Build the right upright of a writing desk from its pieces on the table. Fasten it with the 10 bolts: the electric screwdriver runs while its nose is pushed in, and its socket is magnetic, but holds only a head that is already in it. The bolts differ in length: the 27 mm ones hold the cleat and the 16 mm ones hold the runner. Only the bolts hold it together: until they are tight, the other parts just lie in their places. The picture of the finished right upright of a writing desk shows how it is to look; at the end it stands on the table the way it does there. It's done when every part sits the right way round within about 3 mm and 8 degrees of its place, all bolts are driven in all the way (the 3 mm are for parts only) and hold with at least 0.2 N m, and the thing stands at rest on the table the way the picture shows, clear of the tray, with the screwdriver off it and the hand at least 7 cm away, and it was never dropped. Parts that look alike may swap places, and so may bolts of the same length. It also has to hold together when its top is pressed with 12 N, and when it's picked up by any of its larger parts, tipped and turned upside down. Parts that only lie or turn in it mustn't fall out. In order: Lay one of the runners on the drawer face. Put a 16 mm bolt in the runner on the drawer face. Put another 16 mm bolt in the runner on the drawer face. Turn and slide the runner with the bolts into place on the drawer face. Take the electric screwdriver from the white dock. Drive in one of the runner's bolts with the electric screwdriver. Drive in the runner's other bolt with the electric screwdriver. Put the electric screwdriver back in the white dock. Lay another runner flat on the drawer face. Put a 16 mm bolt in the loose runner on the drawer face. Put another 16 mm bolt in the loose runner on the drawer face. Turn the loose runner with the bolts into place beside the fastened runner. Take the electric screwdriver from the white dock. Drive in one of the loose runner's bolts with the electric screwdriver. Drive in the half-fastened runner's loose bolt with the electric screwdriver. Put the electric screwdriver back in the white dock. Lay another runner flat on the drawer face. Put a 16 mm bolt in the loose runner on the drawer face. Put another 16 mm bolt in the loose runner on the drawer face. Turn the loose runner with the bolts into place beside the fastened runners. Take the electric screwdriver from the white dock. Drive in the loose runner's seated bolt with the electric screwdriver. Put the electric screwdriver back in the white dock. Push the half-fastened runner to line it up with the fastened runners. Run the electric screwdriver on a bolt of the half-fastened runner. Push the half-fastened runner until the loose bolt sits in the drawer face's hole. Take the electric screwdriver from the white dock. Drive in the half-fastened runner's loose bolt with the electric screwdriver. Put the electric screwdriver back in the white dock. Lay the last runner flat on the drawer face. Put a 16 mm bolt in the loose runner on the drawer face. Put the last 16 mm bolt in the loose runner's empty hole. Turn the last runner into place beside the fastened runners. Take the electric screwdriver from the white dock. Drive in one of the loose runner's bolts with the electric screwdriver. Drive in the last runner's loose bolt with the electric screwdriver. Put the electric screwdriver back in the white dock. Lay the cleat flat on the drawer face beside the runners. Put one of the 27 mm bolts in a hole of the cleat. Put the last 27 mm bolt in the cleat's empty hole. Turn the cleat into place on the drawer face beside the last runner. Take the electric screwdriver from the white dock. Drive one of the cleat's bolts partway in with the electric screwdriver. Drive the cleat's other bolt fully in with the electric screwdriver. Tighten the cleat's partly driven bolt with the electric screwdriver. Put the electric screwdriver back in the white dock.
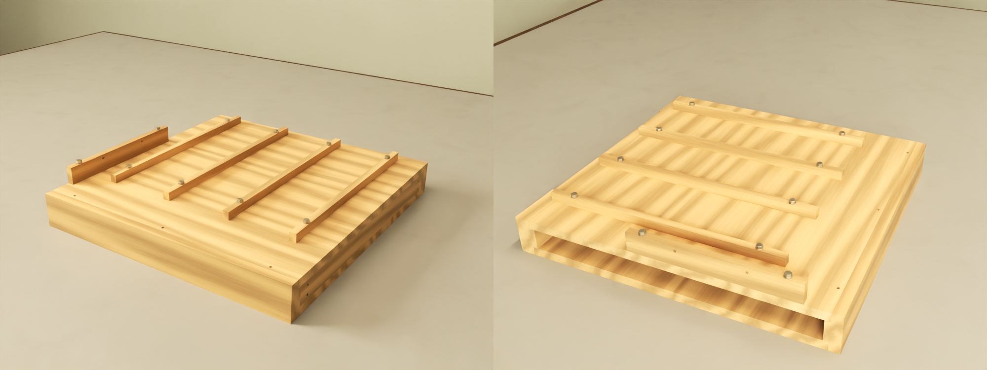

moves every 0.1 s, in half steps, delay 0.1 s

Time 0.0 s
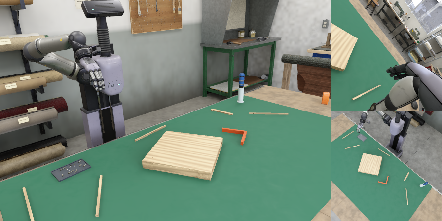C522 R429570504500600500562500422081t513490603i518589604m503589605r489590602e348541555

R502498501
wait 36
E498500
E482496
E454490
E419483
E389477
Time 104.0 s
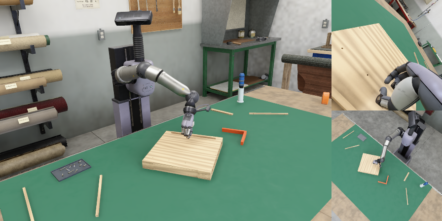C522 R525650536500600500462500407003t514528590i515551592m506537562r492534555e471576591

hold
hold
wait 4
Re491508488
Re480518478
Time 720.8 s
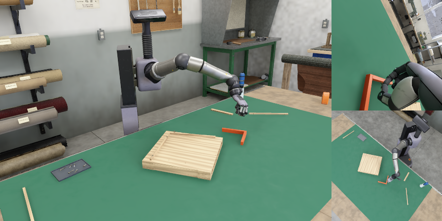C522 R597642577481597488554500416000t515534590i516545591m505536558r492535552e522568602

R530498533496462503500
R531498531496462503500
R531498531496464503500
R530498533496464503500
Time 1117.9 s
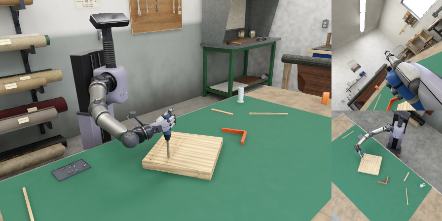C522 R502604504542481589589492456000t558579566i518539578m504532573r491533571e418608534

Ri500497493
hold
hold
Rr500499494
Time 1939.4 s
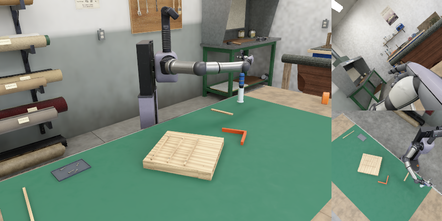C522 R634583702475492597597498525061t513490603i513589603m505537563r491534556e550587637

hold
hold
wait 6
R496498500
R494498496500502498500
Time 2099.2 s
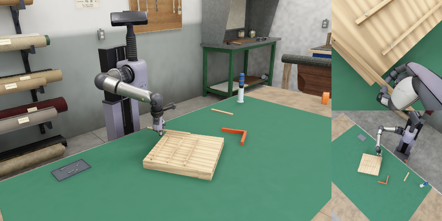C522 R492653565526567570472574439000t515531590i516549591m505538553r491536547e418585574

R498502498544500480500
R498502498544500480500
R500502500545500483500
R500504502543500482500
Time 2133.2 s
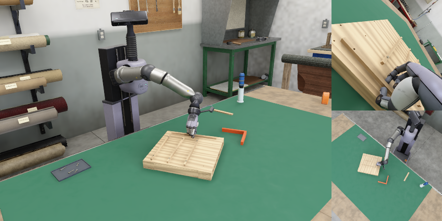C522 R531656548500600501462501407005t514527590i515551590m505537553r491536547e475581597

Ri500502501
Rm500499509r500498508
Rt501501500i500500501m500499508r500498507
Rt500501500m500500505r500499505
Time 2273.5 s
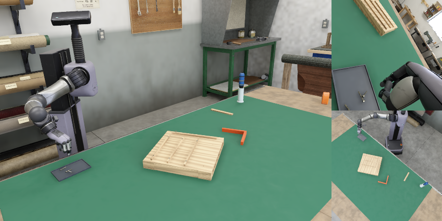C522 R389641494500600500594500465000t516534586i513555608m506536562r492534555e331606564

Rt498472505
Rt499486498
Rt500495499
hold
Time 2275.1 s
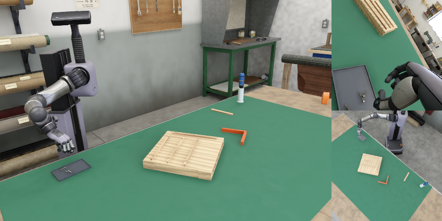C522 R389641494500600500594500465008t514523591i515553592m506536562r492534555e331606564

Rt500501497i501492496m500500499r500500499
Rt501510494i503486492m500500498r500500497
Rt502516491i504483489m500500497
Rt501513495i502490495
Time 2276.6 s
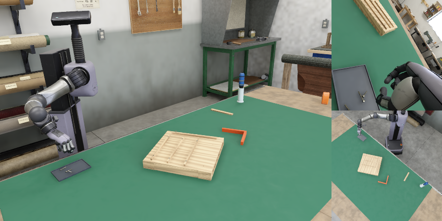C522 R389641494500600500593500464003t514528590i515551592m505536563r492534555e331606564

R496520501500554500500
R494522501500564500500e469504520
R494524503498566500500
R494524503498568500500
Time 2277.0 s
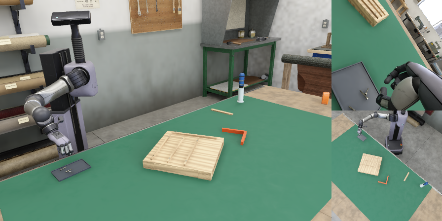C522 R388644494500600501582501442003t514528590i515551592m505536563r492534555e327606567

R495524503498568500500
R498522502500568500500
R498524502500568500500e500498500
R498524502500568498500
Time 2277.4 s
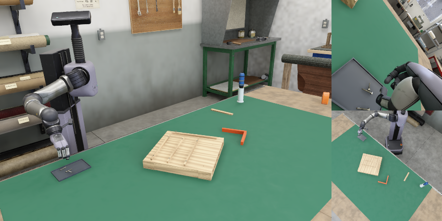C522 R387648494499600500555501417003t514528590i515551592m505536563r492534555e324605569

R495524503498570498500
R495522503498570500500
R495524503498570500500
R494524501498568500500
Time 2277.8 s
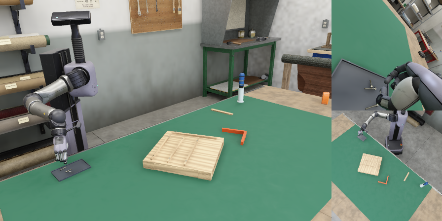C522 R386652494500600501521501402003t514528590i515551592m505536563r492534555e325606568

R494524501500568500500
R492524501500568500500
R494522501500564500500
R496520501498554502500
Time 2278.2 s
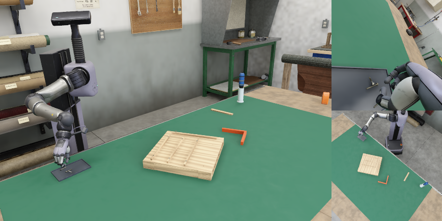C522 R385657494500600501484501401003t514528590i515551592m505536563r492534555e329605565

R498512502500536502500
hold
R500500502500508500500
hold
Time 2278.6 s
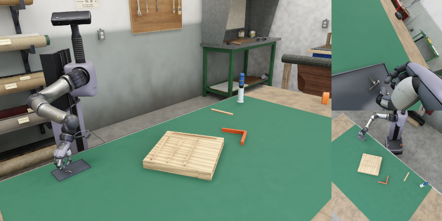C522 R384659494500600501461501408003t514528590i515551592m505536563r492534555e333604563

hold
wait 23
R506502499
R517506492
R526514489
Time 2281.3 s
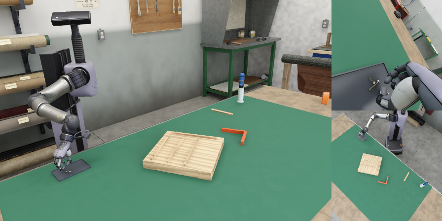C522 R384659494500600501460501408003t514528590i515551592m505536563r492534555e334604563

R526518487
R521520491498498500500
R513520494
R506516499
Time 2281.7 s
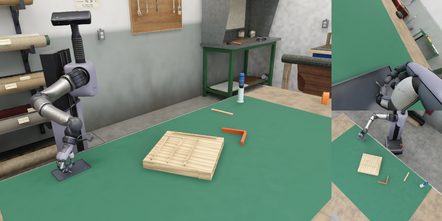C522 R388662492500600501460501408003t514528590i515551592m505536563r492534555e338604561

hold
hold
hold
hold
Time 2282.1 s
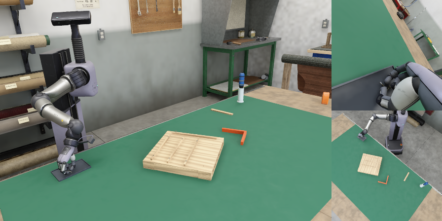C522 R389664491500600500461500408003t514528590i515551592m505536563r492534555e339604561

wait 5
R500500502
hold
hold
R500502502i500499499
Rt501503499i500497499m500500499r500500499
R502500500t501505498i501496498m500500497r500500497
R502498500t501506498i501495498
Rt501505498i501496498m500500497
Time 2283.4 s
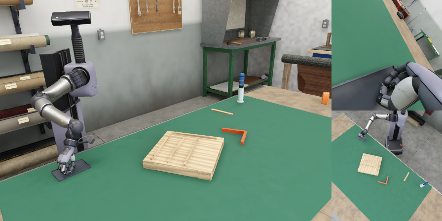C522 R388665491500600500461500408000t515530589i516549590m505536561r492534554e339604561

Ri500497499m500500497r500500498
R500498502t500503499i500497499r500500498
Rm500500497r500500498
Rt500503499r500500498
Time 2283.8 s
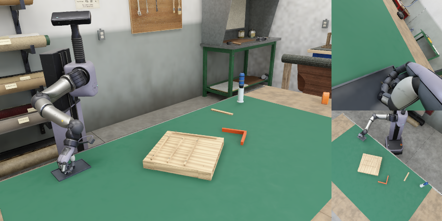C522 R389665491500600500461500408000t515534588i516546589m505536558r492534551e339603561

Rt500504499i501496499m500500497r500500498
Rr500501498
Rr500501498
Ri500495498m500501499
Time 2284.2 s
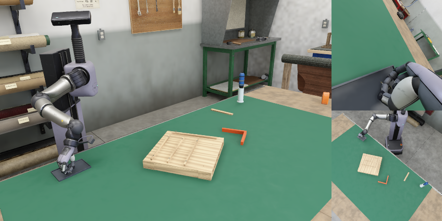C522 R389665491500600500461500408000t515534589i516546590m505536555r492534549e339604561

Rt500505498m500501499r500501499
hold
Rm500501499r500501499
hold
R502498502
hold
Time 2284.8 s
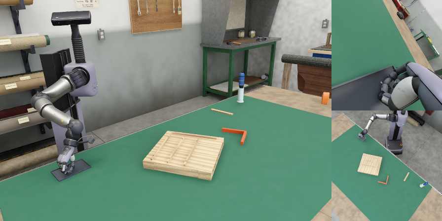C522 R389665491500600500461500408000t515534589i516545591m505538553r492536547e339604561

hold
hold
hold
Ri501495497
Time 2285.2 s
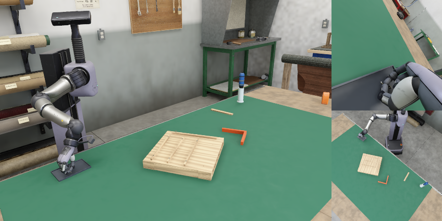C522 R389665491500600500461500408000t515534590i516545591m505538553r492536547e339604561

hold
Re505486497
hold
hold
hold
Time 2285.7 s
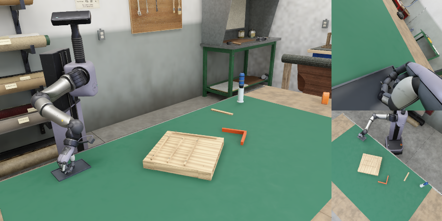C522 R389664491500600500461500408000t515534590i516545591m505538553r492536547e339602560

hold
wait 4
Rt500504498
Rt500503498i501497498
Rt500502499
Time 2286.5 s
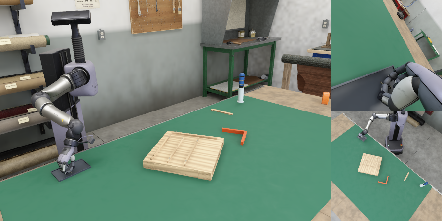C522 R389665491500600500461500408000t515534590i516545591m505538553r492536547e339602560

R500496502t500501499i501498499m500500501r500500501
R500492502i500498499
R500486502i500499499m500499502r500499502
R502478502m500499502r500499502
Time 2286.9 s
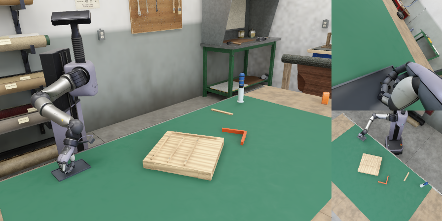C522 R389664491500600500461500408000t515534590i516545591m505538554r492536548e339602560

R502474502t500501500i500499500m500499503r500499502
R502472500
R500476500r500500502
Rm500500501
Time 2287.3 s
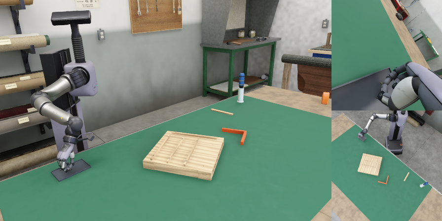C522 R389660491500600500461500408000t515534590i516545591m505537556r492535550e339602561

hold
Rm500500501
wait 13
Rm500500501
hold
hold
E503500
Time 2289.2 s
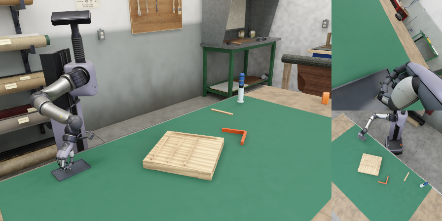C522 R389659491500600500461500408000t515534590i516545591m505536558r492535551e338602561

E521501
E551503
E585505
E610506
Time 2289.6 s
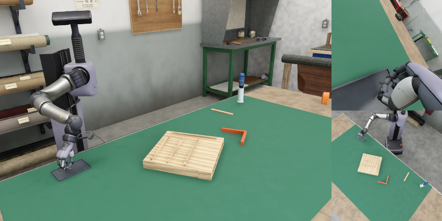C522 R389659491500600500461500408000t515534590i516545591m505536558r492535551e338602561

E620507
E612506
E586505
E551503
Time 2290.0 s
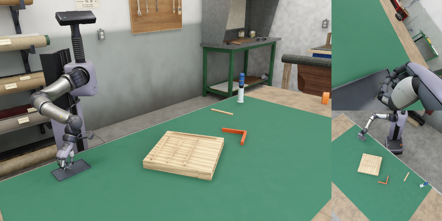C522 R389659491500600500461500408000t515534590i516545591m505536558r492535551e338602561

hold
hold
hold
hold
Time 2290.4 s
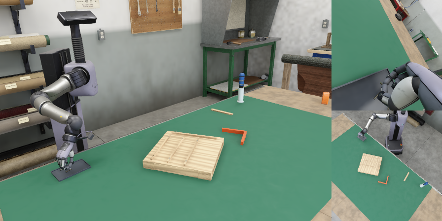C522 R389659491500600500461500408000t515534590i516545591m505536558r492535551e338602561

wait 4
R501492502
R500466503
R503438503
R514414504500496500500
R531408506500490503500
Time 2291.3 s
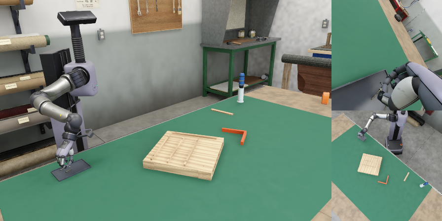C522 R389655491500600500461500408000t515534590i516545591m505536558r492535551e338601561

R557430510501480504500
R581458516501472507500
R595482520501466507500
R600492523501464507500
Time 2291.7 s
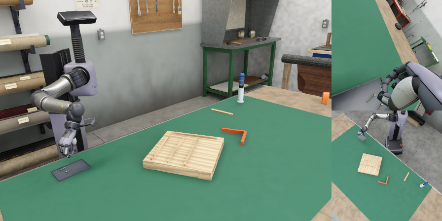C522 R396644492499600500469500405000t515534590i516545591m505536558r492535551e341599560

R600496523501464507500
R599496525502464506500
R600496529502464506500
R601496533501464507500
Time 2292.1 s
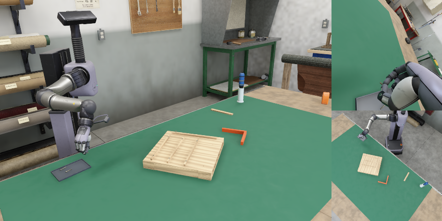C522 R411643496494600500488500401000t515534590i516545591m505536558r492535551e349597557

R603496539501464507500
R601496543498464507500
R602496548498462507500
R599496550498462507500
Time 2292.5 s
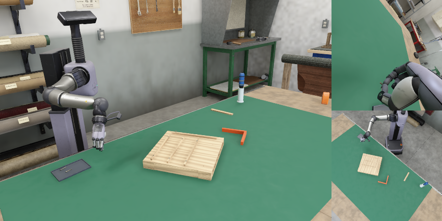C522 R427643501491600499507500400000t515534590i516545591m505536558r492535551e359594556

R600496552499462506500
R600496552499464506500
R602498553499464506500
R599498556498464507500
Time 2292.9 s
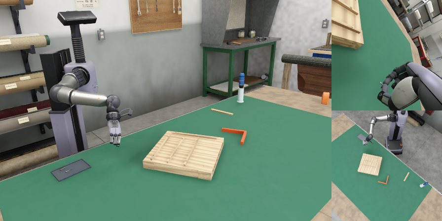C522 R443642509487599496528500404000t515534590i516545591m505536558r492535551e368592556

R594498560497464505500
R589496566497464505500e557496512
R586496569497464505500
R583496572497462505500
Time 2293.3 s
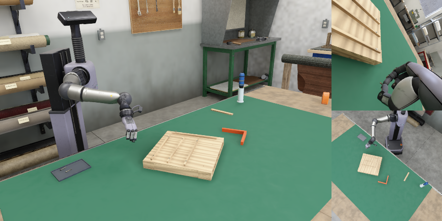C522 R458642518485599492546500411000t515534590i516545591m505536558r492535551e379589557

R583498572495462504500
R580498571495464504500
R579496573494464505500
R577494574494464505500
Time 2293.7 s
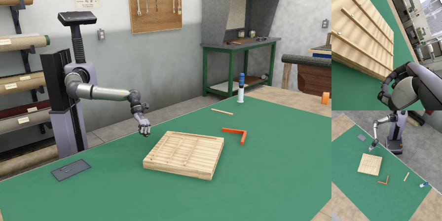C522 R471642528484598487563500422000t515534590i516545591m505536558r492535551e387589560

R571494576494464505500
R564494577495464504500
R557496578495464504500
R554498577495462504500e534502519
